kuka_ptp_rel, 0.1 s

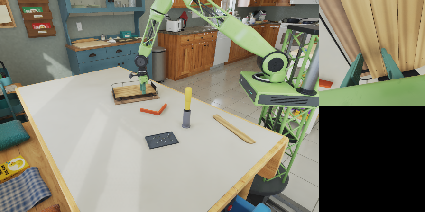R joints 5 53 106 -10 20 -21, 850 -89 36, 2 -6 -100, 42 -90 7, 49. Torso joints 688. Base. Camera 574 1183 600, 11 -88 -47, -99 -12 -1

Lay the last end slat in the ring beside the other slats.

PTP_REL {A1 0.00, A2 -0.29, A3 0.03, A4 0.12, A5 0.24, A6 -0.13}
GRIP(48.8)
